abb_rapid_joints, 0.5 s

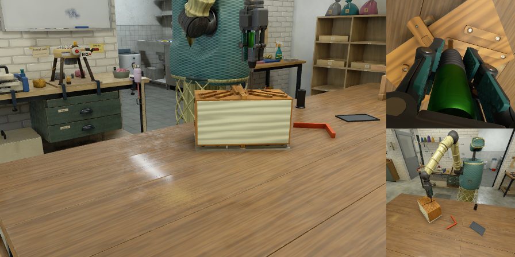R joints 147 0 -23 103 18 -48 49, 705 -416 296, -2 4 -100, 99 16 -1, 29. Torso joints 627. Base. Camera 1552 -1230 387, -79 54 -29, 56 83 -1
MoveAbsJ [146.9,0.5,-22.7,103.3,17.7,-48.4,49.1], vmax, fine, tool0;
g_MoveTo 29.1;
Set_torso [626.8];
Set_base [0.0,0.0,0.0];

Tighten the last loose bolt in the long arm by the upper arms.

MoveAbsJ [146.5,0.7,-22.6,103.4,17.8,-47.8,49.0], vmax, fine, tool0;
g_MoveTo 1.0;
